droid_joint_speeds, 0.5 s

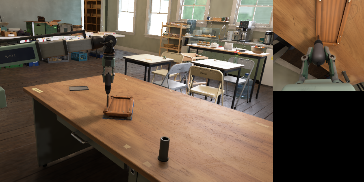R joints 24 99 110 110 0 -99 108, 660 -276 218, 0 0 -100, 74 -67 0, 34. Torso joints 610. Base. Camera -147 -1303 578, 68 66 -31, 71 -70 6

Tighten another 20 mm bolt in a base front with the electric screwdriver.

[0.00, 0.00, 0.000, 0.000, 0.00, 0.00, 0.00, 0.75, 0.000, 0.000, 0.000, 0.000]
